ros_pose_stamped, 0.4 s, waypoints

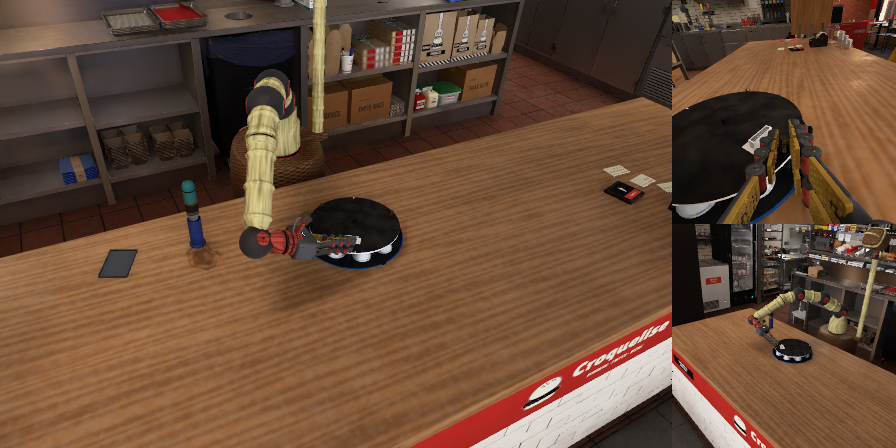R 727 -76 81, -3 94 -34, 100 2 -2, 14. Base. Camera 1682 -622 988, -70 37 -61, 45 89 3
pose: {position: {x: 0.7265, y: -0.0762, z: 0.0814}, orientation: {x: -0.578, y: -0.582, z: -0.393, w: 0.416}}
gripper: {position: 0.0135}
base: {forward: 0.0000, left: 0.0000, turn_left: 0.000}

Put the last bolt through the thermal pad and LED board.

pose: {position: {x: 0.7279, y: -0.0764, z: 0.0783}, orientation: {x: -0.578, y: -0.582, z: -0.393, w: 0.416}}
gripper: {position: 0.0000}
base: {forward: 0.0001, left: 0.0000, turn_left: 0.000}
